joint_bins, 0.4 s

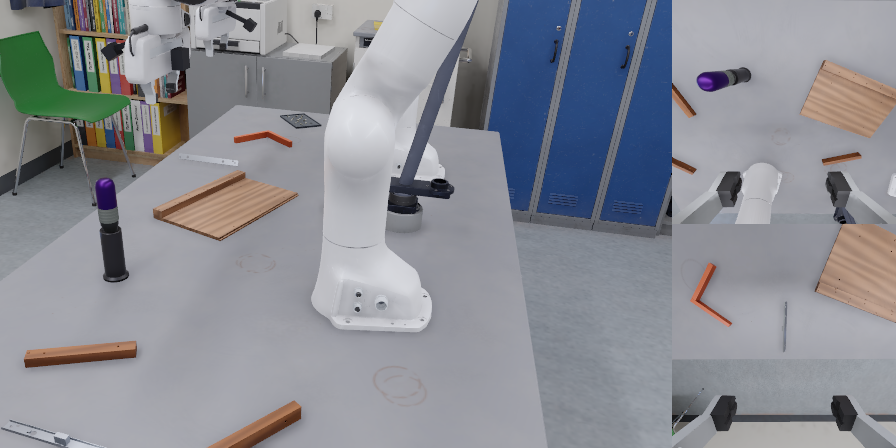R joints 7 -8 6 130 1 59 12, 542 -249 324, 0 0 -100, 0 100 0, 80. L joints -7 -26 19 143 10 62 7, 455 263 336, 0 0 -100, 1 -100 0, 72. Camera -71 1325 632, 15 -89 -44, -98 -19 5

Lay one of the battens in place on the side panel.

128 128 128 128 128 128 128 255 114 136 116 136 121 113 127 191
